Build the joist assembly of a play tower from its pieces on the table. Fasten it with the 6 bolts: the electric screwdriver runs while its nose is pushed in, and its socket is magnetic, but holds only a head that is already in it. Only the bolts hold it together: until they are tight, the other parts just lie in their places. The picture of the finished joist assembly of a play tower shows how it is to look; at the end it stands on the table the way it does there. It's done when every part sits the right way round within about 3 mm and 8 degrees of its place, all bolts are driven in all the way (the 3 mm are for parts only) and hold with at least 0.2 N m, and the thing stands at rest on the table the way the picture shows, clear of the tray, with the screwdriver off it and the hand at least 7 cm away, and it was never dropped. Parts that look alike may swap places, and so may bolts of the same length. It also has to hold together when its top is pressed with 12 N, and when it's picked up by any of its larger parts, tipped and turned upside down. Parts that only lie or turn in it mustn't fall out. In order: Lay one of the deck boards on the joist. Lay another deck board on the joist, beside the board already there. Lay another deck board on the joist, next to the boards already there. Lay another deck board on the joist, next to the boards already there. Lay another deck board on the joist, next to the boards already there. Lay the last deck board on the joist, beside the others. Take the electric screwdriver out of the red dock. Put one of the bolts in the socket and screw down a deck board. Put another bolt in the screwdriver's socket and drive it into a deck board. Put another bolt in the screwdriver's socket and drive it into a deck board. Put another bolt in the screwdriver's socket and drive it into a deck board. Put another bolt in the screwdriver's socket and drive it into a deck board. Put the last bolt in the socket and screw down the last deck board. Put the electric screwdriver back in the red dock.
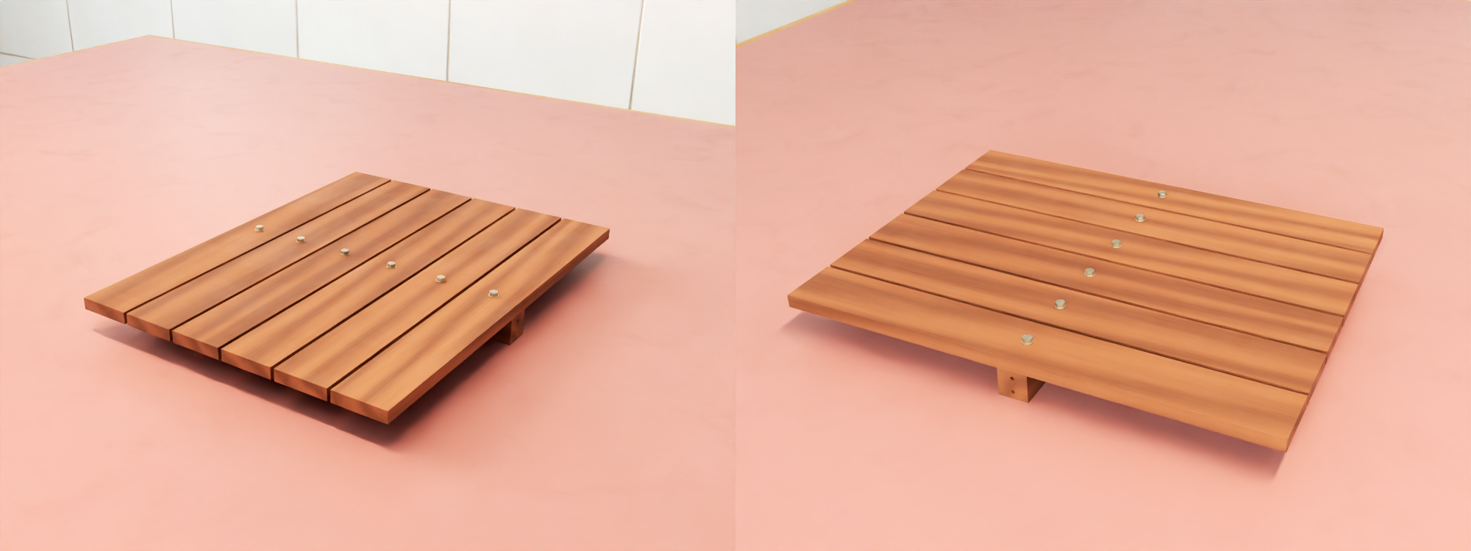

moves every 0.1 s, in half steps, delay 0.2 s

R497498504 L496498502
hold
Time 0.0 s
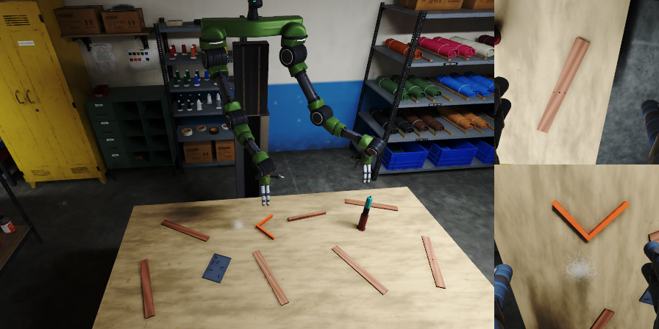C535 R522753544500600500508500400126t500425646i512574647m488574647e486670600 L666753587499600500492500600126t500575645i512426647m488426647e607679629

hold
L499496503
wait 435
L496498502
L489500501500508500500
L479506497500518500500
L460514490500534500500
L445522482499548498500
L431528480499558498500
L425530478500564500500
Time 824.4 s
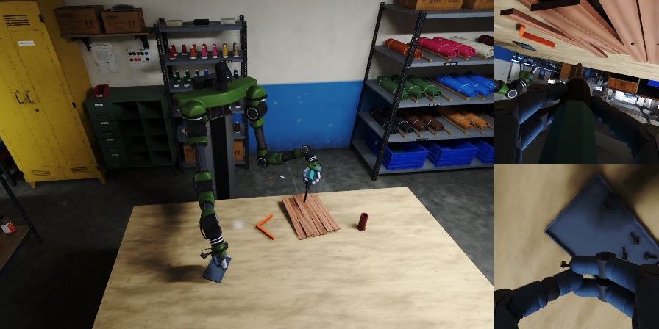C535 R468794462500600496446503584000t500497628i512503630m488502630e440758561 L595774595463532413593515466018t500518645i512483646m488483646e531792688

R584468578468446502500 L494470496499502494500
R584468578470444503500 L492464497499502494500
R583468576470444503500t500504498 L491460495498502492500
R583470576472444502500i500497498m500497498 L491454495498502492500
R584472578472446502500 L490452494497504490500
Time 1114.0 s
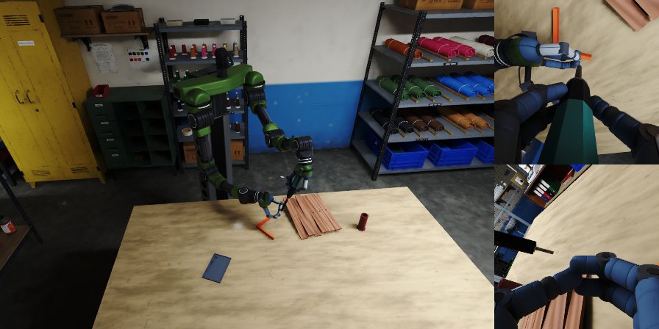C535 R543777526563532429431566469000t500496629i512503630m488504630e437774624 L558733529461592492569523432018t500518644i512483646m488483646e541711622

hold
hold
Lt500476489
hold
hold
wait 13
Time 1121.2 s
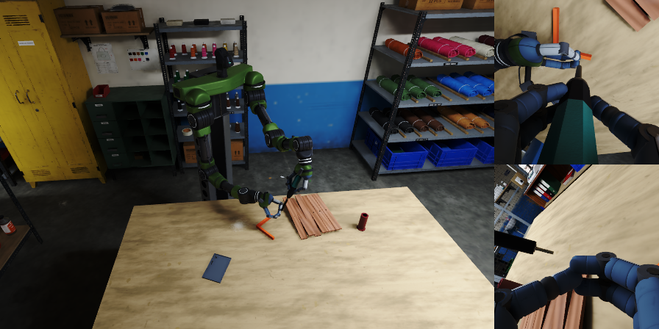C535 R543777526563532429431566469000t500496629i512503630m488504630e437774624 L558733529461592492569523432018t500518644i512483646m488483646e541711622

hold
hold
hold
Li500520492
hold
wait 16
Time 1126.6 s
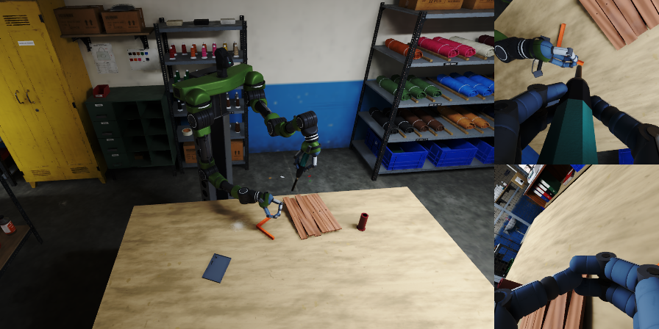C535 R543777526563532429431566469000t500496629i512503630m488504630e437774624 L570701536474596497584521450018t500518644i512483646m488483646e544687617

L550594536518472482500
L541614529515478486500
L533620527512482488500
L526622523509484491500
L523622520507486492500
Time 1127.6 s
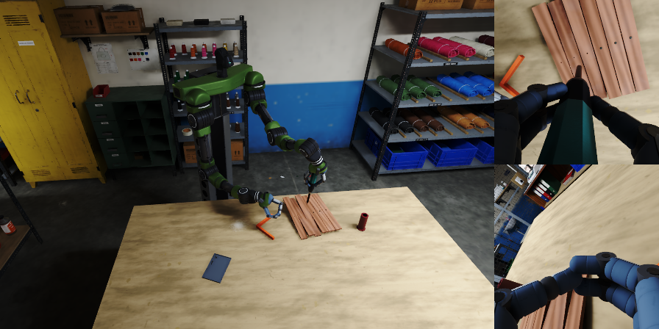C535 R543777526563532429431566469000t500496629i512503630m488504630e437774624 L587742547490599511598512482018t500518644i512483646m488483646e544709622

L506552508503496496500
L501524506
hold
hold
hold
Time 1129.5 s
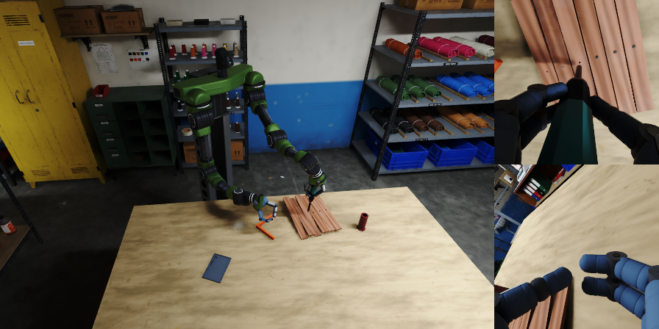C535 R532778520559538429427562472009t500486630i512513631m488512630e436774625 L589759549492599513599509487018t500518644i512483646m488483646e544714624

R395510442516514524500t500495500i500505500m500506500
R395512444518516524500t500489500i500512500m500512500
R398512445520516524500t500496500i500505500m500505500
R398512445521518525500t500488505i500512505m500512505
R395512444523520525500t500495500i500505500m500505500
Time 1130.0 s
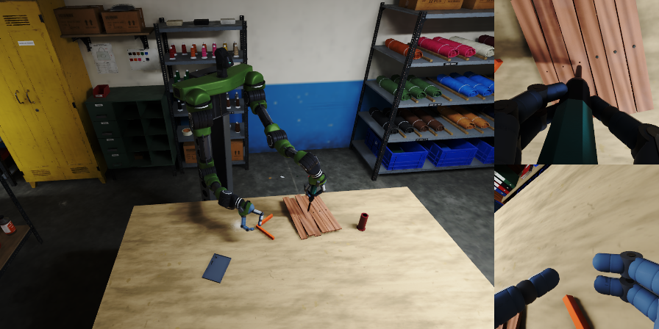C535 R509782507546554429416551485031t500475630i512523631m488524631e436774623 L589759549492599513599509487018t500518644i512483646m488483646e544714624

R391512439525524526500t500488510i500512510m500512510
R390512437530528526500t500493507i500508507m500508507
R395512437533530527500t500492511i500509511m500509511
R400510439534530524500t500495506
R404508442534532524500t500497504
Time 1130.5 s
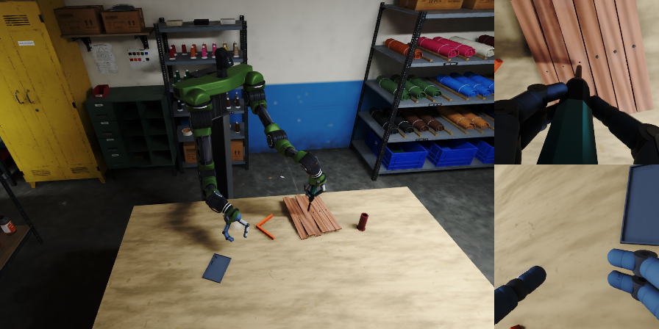C535 R485785494524573435407536506060t500461638i512538639m488539639e437773613 L589759549492599513599509487018t500518644i512483646m488483646e544714624

R413506448532530520500
R430504460526524517500
R455502475519516511500 L500496504
R475500490
hold
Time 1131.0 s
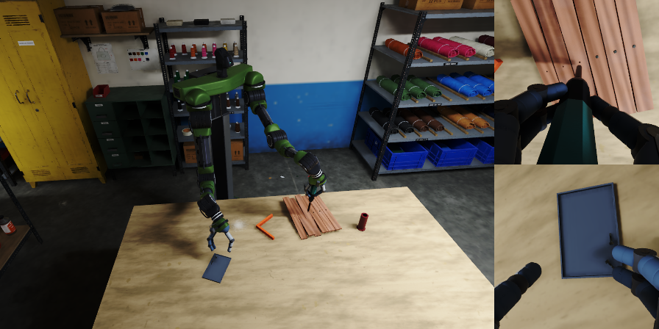C535 R465788482499588453407516533069t500456644i512543645m488543645e438768596 L589759549492599513599509487018t500518644i512483646m488483646e544714624

hold
hold
hold
hold
hold
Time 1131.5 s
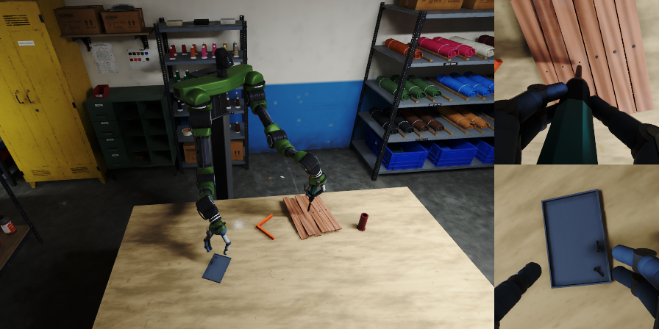C535 R462789480495590457408512537069t500456644i512543645m488543645e438767593 L589759549492599513599509487018t500518644i512483646m488483646e544714624

hold
hold
hold
hold
hold
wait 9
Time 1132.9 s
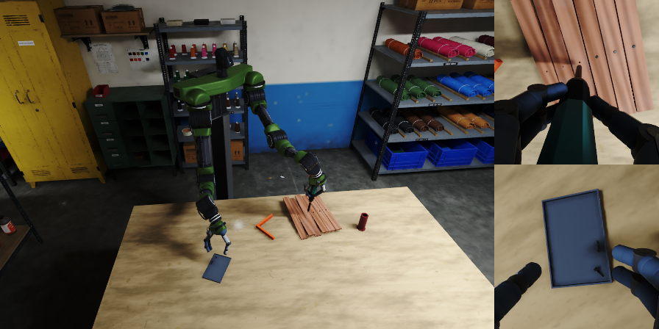C535 R462789480495590457408512537069t500456644i512543645m488543645e438767593 L589759549492599513599509487018t500518644i512483646m488483646e544714624

hold
hold
hold
hold
hold
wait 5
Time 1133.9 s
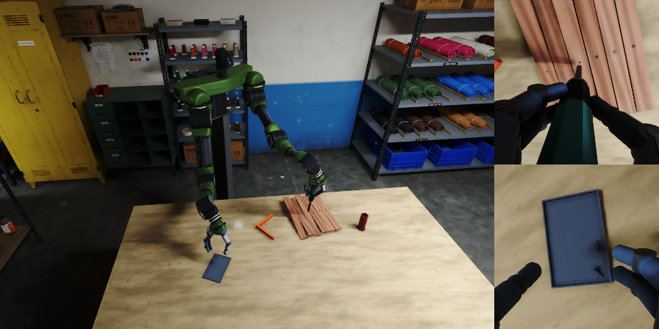C535 R462789480495590457408512537069t500456644i512543645m488543645e438767593 L589759549492599513599509487018t500518644i512483646m488483646e544714624

hold
hold
hold
hold
hold
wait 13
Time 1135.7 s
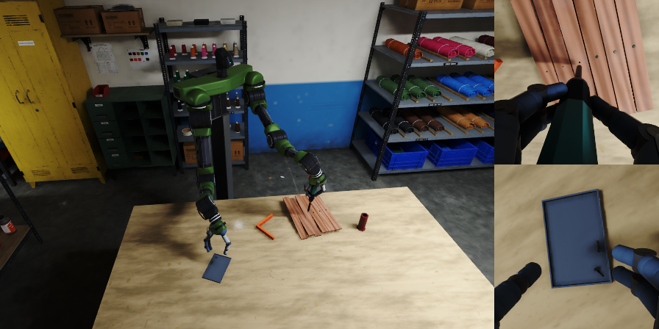C535 R462789480495590457408512537069t500456644i512543645m488543645e438767593 L589759549492599513599509487018t500518644i512483646m488483646e544714624

hold
hold
hold
hold
hold
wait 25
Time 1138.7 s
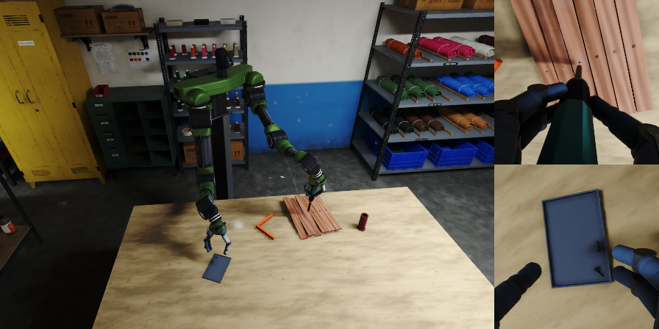C535 R462789480495590457408512537069t500456644i512543645m488543645e438767593 L589759549492599513599509487018t500518644i512483646m488483646e544714624

hold
hold
hold
hold
hold
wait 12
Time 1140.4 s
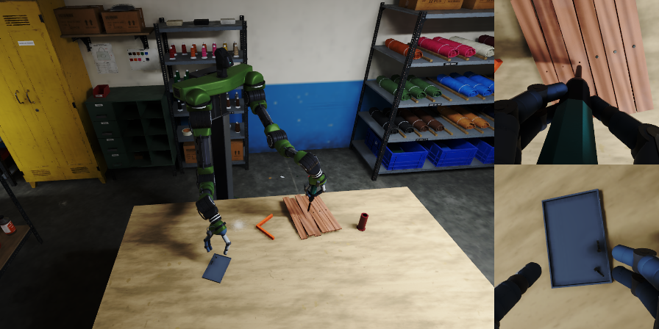C535 R462789480495590457408512537069t500456644i512543645m488543645e438767593 L589759549492599513599509487018t500518644i512483646m488483646e544714624

hold
hold
hold
hold
hold
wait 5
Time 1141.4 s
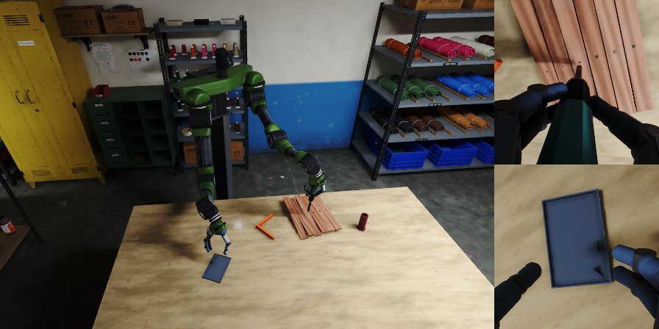C535 R462789480495590457408512537069t500456644i512543645m488543645e438767593 L589759549492599513599509487018t500518644i512483646m488483646e544714624

hold
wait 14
L500498504
L499502507
L498506510
L499508512
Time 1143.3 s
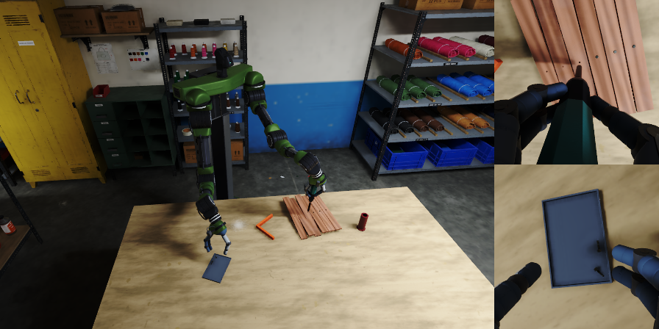C535 R462789480495590457408512537069t500456644i512543645m488543645e438767593 L589759549492599513599509487018t500518644i512483646m488483646e544714624

L498508510
L500508509
L499508507
L499508507
L498506505
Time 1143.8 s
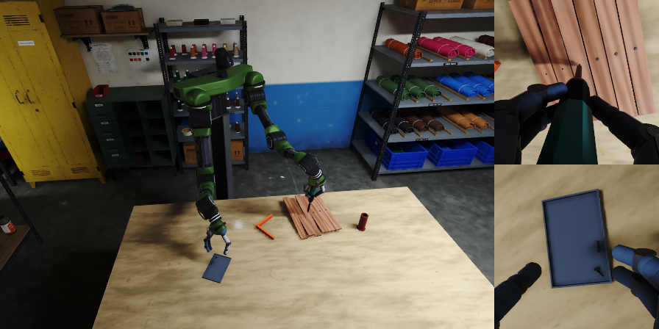C535 R462789480495590457408512537069t500456644i512543645m488543645e438767593 L589761550492599513599509487018t500518644i512483646m488483646e544717625

L498504505
L497504504
L498504505
L500504504
L500504504
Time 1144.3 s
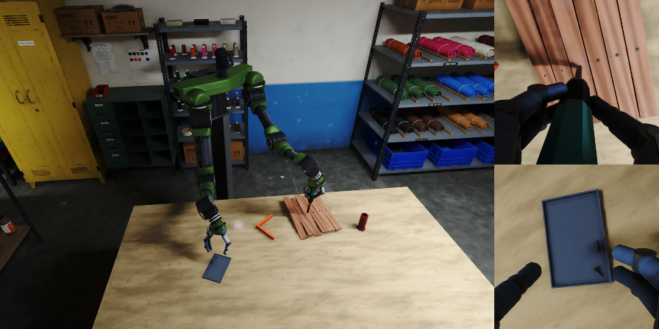C535 R462789480495590457408512537069t500456644i512543645m488543645e438767593 L589764550492599513599509487018t500518644i512483646m488483646e544718626

L500504504
L500504504
L500504504
L500504504
hold
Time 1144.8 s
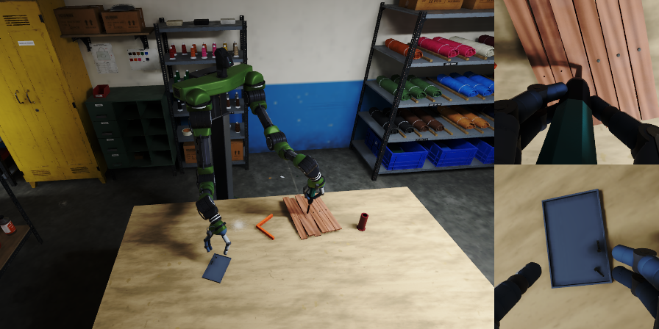C535 R462789480495590457408512537069t500456644i512543645m488543645e438767593 L589765550492599513599509487018t500518644i512483646m488483646e544719626

hold
hold
L500496504
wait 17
L498498505497500499500
L497498508495500498500
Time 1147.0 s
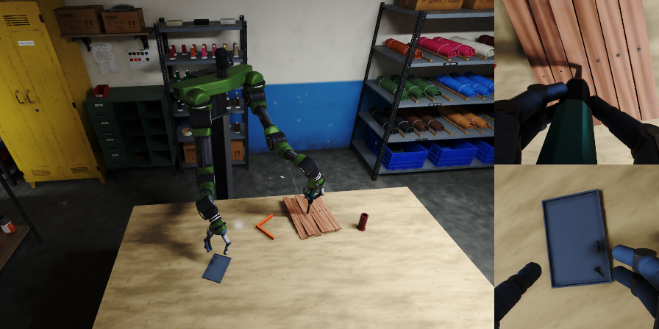C535 R462789480495590457408512537069t500456644i512543645m488543645e438767593 L589765550492599513599509487018t500518644i512483646m488483646e544719626

L496498515492500497500
L496498520488500499500
L496498524486500498500
L496498524486500498500
L495498522488500497500
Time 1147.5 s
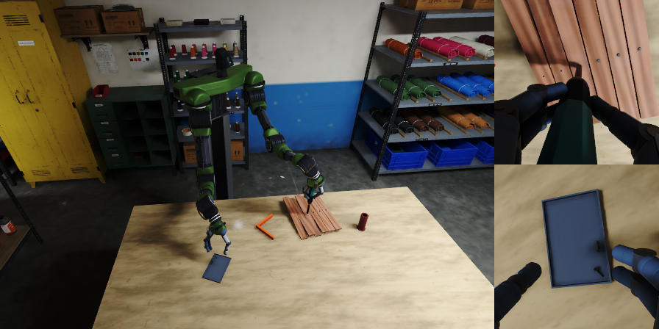C535 R462789480495590457408512537069t500456644i512543645m488543645e438767593 L588765552493599508599508487018t500518644i512483646m488483646e543724629

L496498520490500498500
L498498514
hold
hold
hold
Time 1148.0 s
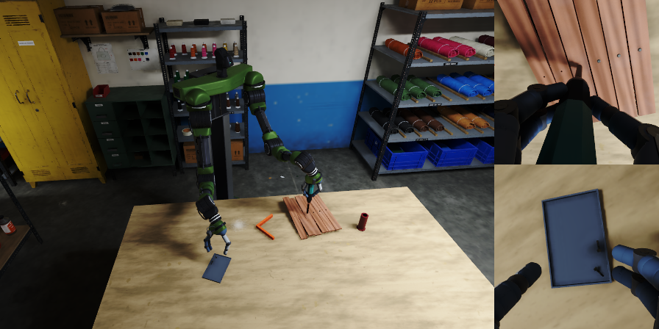C535 R462789480495590457408512537069t500456644i512543645m488543645e438767593 L588765556495600500599505486018t500518644i512483646m488483646e541734635

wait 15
L500506504
L498512505
L498516505
L498518505
L499518503m500519492
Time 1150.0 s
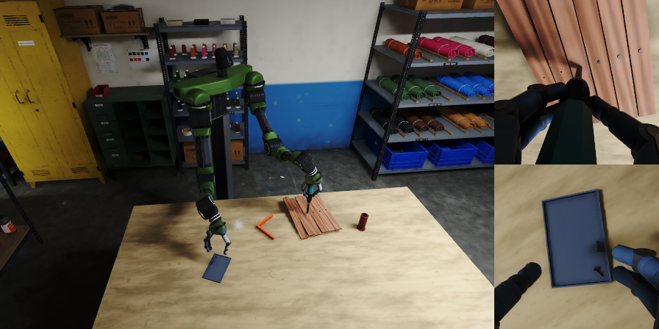C535 R462789480495590457408512537069t500456644i512543645m488543645e438767593 L588766556495600500599505486018t500518644i512483646m488483646e541735635

L500518504
hold
L500518504
hold
L500518504
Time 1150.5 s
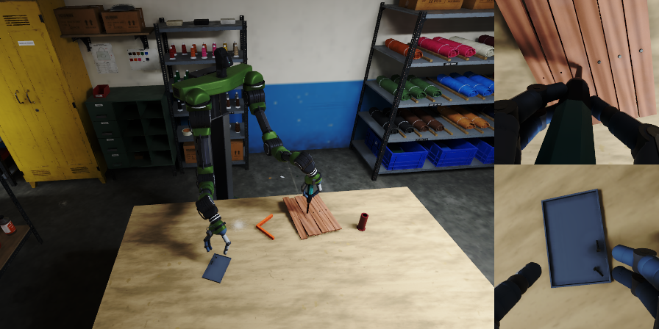C535 R462789480495590457408512537069t500456644i512543645m488543645e438767593 L587766556495600500599505486018t500517644i512482646m488483646e541735635

L498520505
hold
Lt500477489
hold
hold
